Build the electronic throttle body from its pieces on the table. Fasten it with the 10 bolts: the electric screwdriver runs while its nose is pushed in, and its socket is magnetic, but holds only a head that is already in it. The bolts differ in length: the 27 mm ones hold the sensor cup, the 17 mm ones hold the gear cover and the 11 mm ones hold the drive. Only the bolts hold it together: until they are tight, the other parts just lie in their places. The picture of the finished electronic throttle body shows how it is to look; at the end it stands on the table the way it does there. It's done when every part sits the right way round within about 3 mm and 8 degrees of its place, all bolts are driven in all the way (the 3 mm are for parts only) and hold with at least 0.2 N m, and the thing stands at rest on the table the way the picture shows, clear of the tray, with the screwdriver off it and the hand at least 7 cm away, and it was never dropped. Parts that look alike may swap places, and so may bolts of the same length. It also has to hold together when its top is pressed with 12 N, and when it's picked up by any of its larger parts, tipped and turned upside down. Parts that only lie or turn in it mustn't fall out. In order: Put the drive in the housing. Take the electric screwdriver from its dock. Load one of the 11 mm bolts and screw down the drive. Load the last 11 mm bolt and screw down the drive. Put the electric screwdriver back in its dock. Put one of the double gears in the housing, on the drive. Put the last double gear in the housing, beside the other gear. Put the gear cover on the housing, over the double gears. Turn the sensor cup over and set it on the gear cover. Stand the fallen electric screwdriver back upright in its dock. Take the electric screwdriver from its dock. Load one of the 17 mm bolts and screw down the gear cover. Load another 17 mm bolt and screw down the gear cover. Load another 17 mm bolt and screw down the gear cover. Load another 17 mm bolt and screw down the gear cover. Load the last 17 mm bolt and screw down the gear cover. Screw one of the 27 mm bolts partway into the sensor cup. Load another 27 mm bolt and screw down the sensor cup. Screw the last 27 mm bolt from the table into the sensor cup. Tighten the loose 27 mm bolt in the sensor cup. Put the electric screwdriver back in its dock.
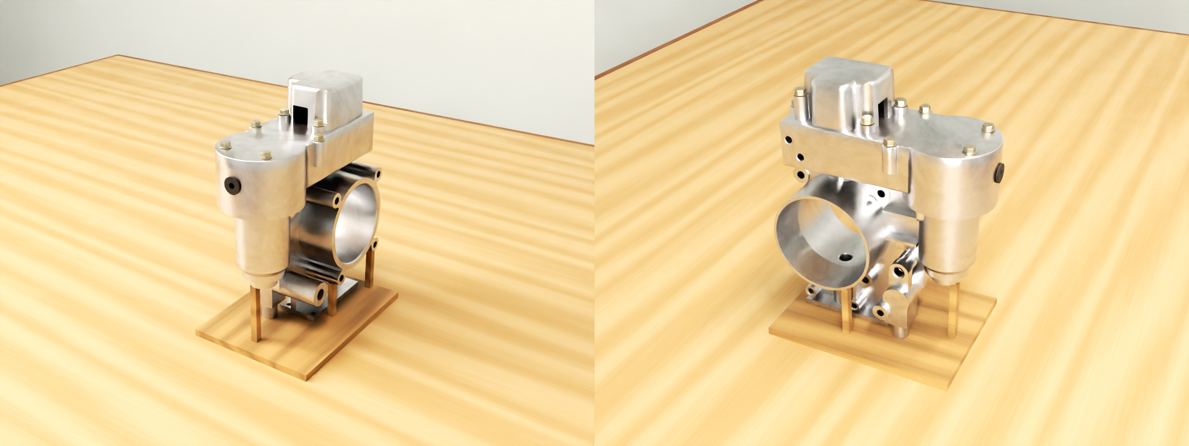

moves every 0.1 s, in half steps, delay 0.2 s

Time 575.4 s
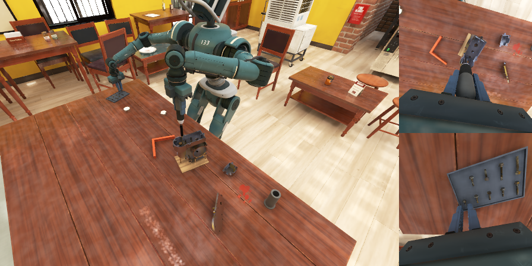C544 R343687562498600507442504419012e403605596 L480611394500600500567500426030e553573402

R500510500
R499510502500502500500
R498508501
R500506500
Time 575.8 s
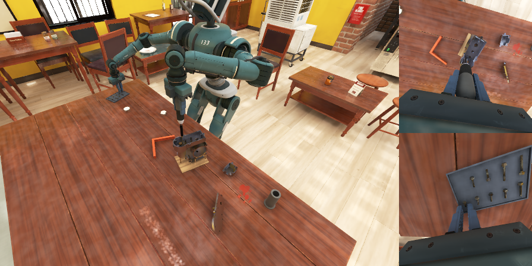C544 R343690562498600507442504419012e403606596 L480611394500600500567500426030e553573402

R500500500
hold
hold
hold
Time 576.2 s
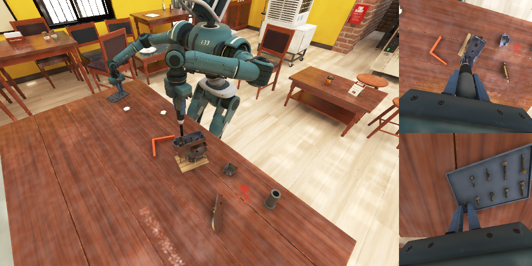C544 R343690562498600507442504419012e403606595 L480611394500600500567500426030e553573402

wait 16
R500500500500500500495
hold
hold
hold
R499500498
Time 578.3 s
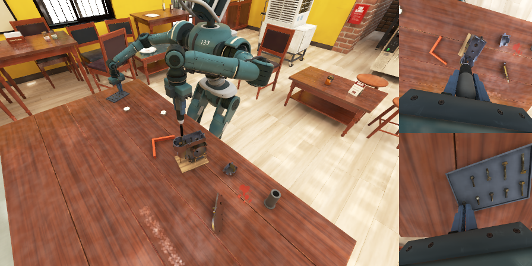C544 R343690562498600507442504419005e403606595 L480611394500600500567500426030e553573402

R503502495
R504502493
R505502490
R504500493
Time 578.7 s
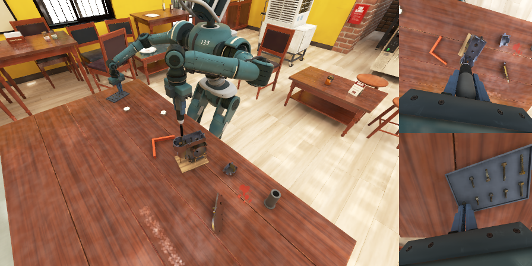C544 R343690561498600507442504419005e403606595 L480611394500600500567500426030e553573402

R501500498498500499500
R498502501495500497500
R496504501493500498500
R498504501493500498500
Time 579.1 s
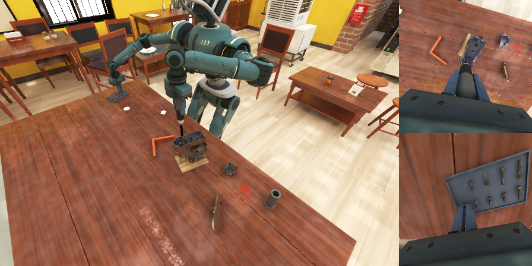C544 R344690560499600506442504419005e403606595 L480611394500600500567500426030e553573402

R499504502495500497500
R499502502495500497500
hold
hold
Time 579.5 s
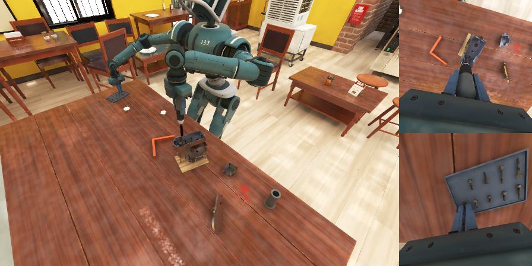C544 R343691560501600501442501419005e403607595 L480611394500600500567500426030e553573402

R501502502502500499495
hold
R501502502500500500500
hold
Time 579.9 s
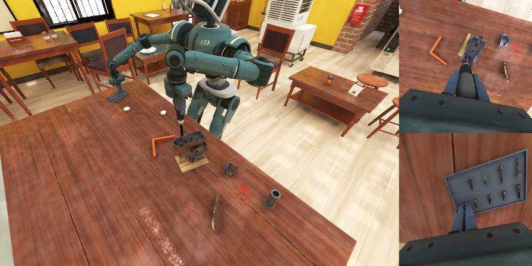C544 R343691560501600501442501419003e403607595 L480611394500600500567500426030e553573402

hold
hold
hold
hold
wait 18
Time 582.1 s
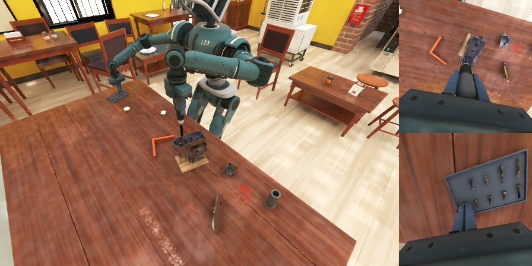C544 R343691561501600500442501419003e403607595 L480611394500600500567500426030e553573402

hold
hold
hold
hold
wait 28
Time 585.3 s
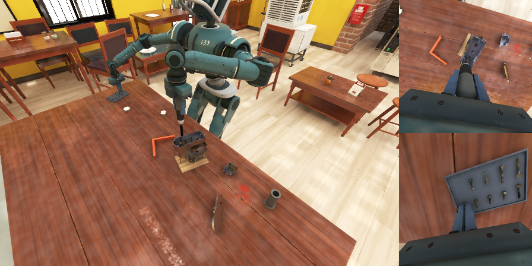C544 R343691561501600500442501419003e403607595 L480611394500600500567500426030e553573402

L500500500
L499506498
L499514498
L498522499
L498528499
L499530498
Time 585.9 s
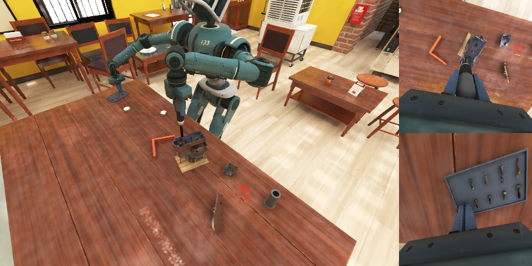C544 R343691561501600500442501419003e403607595 L480613393500600500567500426030e553574402

L500526500
L501520502
L501514504
L501508502
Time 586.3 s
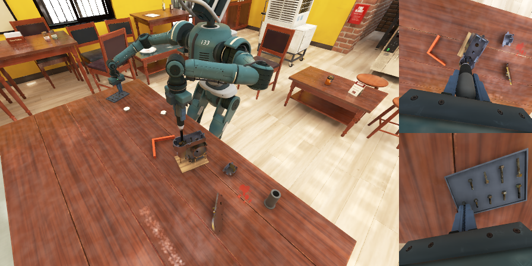C544 R343691561501600500442501419003e403607595 L480619393500600500567500426030e554576401

L501504502
hold
hold
hold
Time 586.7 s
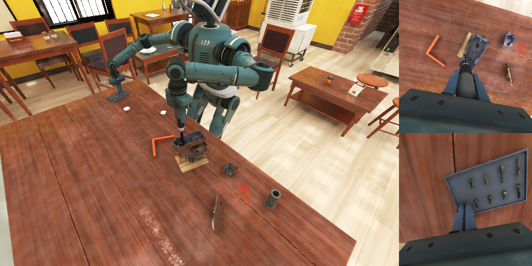C544 R343691561501600500442501419003e403607595 L480622394500600500567500426030e554577401

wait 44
L498504501
L498508499
L498508499
L500510500
L500510500
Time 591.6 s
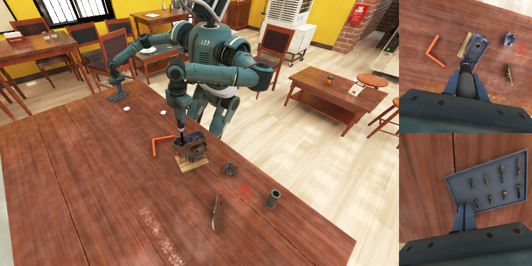C544 R343691561501600500442501419003e403607595 L480622394500600500567500426030e554578401

L500510500
L500510500
L500512500
hold
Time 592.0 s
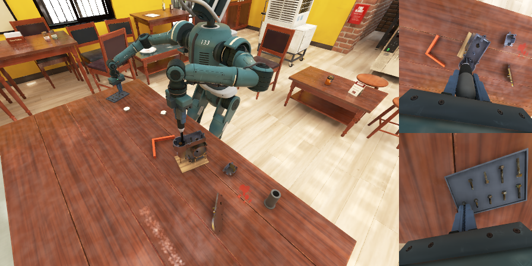C544 R343691561501600500442501419003e403607595 L480623394500600500567500426030e554578401

L499512498
hold
L500512500
hold
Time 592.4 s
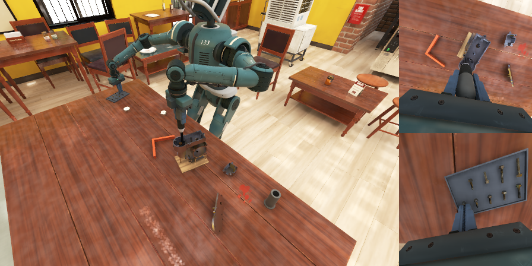C544 R343691561501600500442501419003e403607595 L480623394500600500567500426030e554578401

L500512500
L499514498
hold
hold
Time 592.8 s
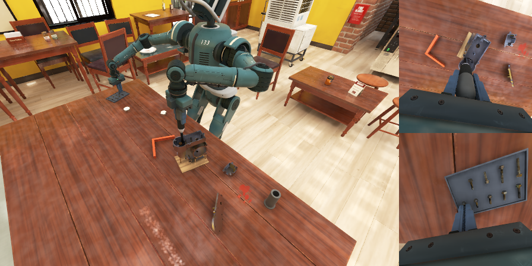C544 R343691561501600500442501419003e403607595 L480623394500600500567500426030e554578401

hold
hold
hold
hold
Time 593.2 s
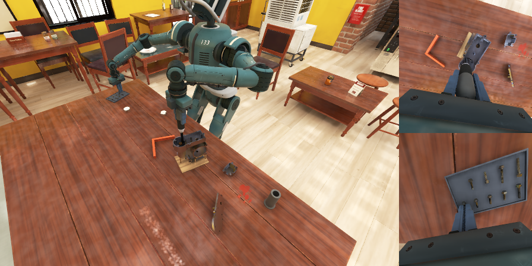C544 R343691561501600500442501419003e403607595 L480624394500600500567500426030e554578401

L500514500
hold
hold
hold
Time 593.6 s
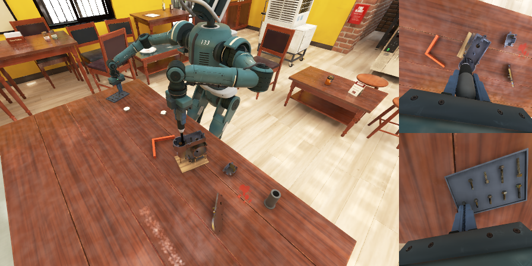C544 R343691561501600500442501419003e403607595 L480624394500600500567500426030e554578401

hold
hold
L499514498
hold
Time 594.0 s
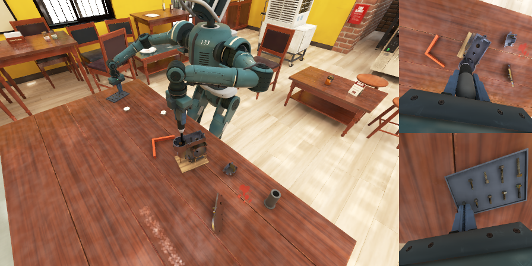C544 R343691561501600500442501419003e403607595 L480624394500600500567500426030e554578401

hold
hold
hold
L498514501
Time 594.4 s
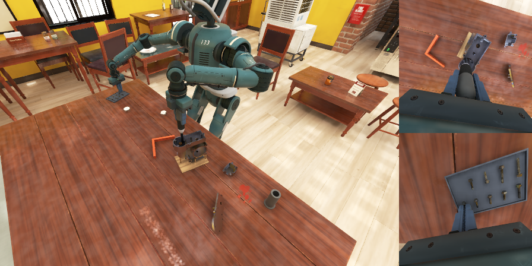C544 R343691561501600500442501419003e403607595 L480624394500600500567500426030e554578401

hold
hold
hold
hold
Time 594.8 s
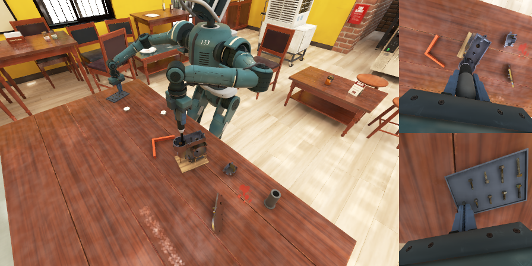C544 R343691561501600500442501419003e403607595 L480624394500600500567500426030e554578401

hold
hold
hold
Le485604492
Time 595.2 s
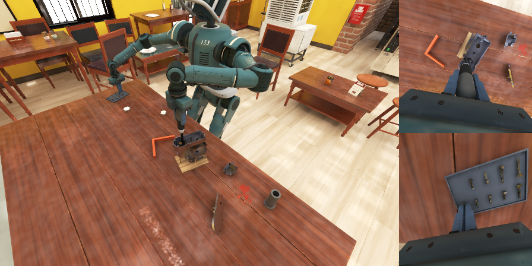C544 R343691561501600500442501419003e403607595 L480624394500600500567500426030e554579401

Re499500498
Le495566497
hold
hold
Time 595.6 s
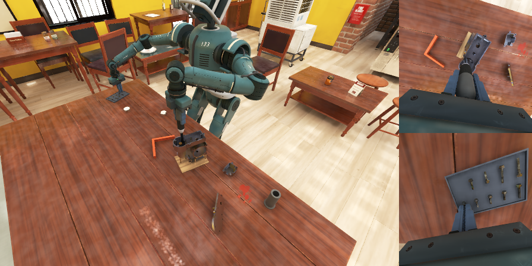C544 R344691561501600500442501419003e403608596 L480624394501600499566499425030e551588400

R499502498
hold
hold
hold
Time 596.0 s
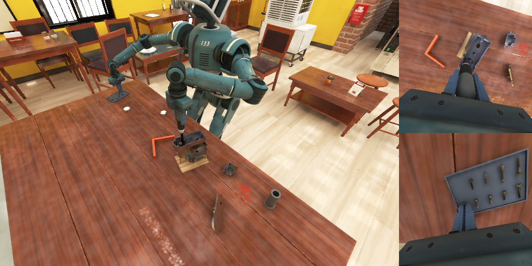C544 R343691561501600500442501419003e403608596 L480624394500600500567500426030e551591400

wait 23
R499498498 L500512500
R499494498 L500510500
R499484498 L500504500
R501472498 L500496500
R510462493498500499500 L500484500e502480499
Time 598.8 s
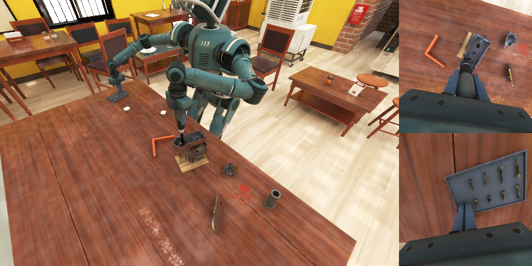C544 R343690560501600500442501419003e403607596 L480624394500600500567500426030e552591400

R524458482494502493500e506482519 L500468500e501466502
R537458470491502490500 L499448504500498500500e499456502
R550460458488502487500 L497440509500496500500e495454504
R560458442485504484500 L491436519500490500500e492444507
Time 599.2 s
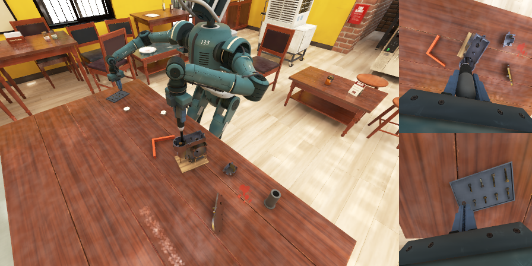C544 R347682558504600497441500419003e404603598 L480620394500600500567500426030e552587400

R572466435482504482500 L487444533500480500500e488446508
R577468431480504481500 L479450550500472500500e483448511
R581466430479506479500 L474458566500464500500e478450511
R583466429479506479500 L468466576500456500500
